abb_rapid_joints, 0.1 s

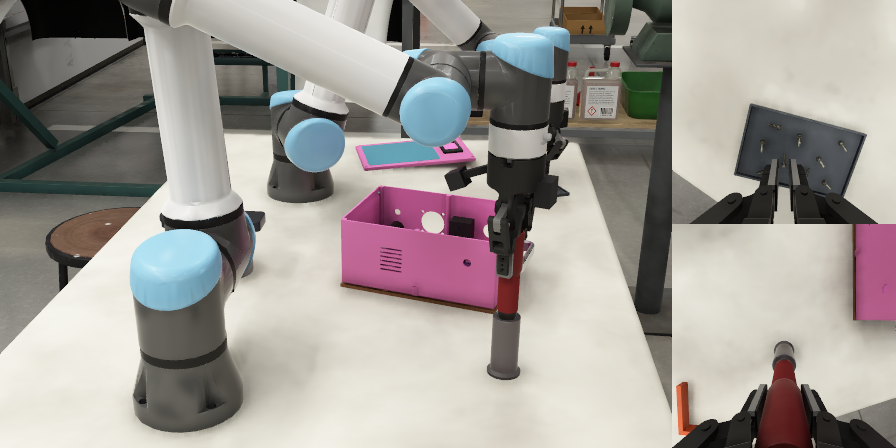R joints -1 -3 118 114 90 20, 491 -291 184, -1 0 -100, 36 93 0, 37. L joints -22 18 115 132 89 -162, 589 487 58, -1 -1 -100, -64 77 0, 10. Camera 427 -1422 690, -14 91 -38, 99 15 -2
T_ROB_R: MoveAbsJ [-0.7,-3.5,117.9,113.9,90.0,20.2], vmax, fine, tool0;
T_ROB_R: g_MoveTo 37.0;
T_ROB_L: MoveAbsJ [-21.9,18.3,114.6,131.7,89.5,-162.2], vmax, fine, tool0;
T_ROB_L: g_MoveTo 10.2;

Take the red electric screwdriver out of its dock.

T_ROB_R: MoveAbsJ [-0.7,-3.5,117.8,113.8,90.0,20.2], vmax, fine, tool0;
T_ROB_R: g_MoveTo 27.3;
T_ROB_L: MoveAbsJ [-21.8,18.3,114.6,131.7,89.5,-162.1], vmax, fine, tool0;
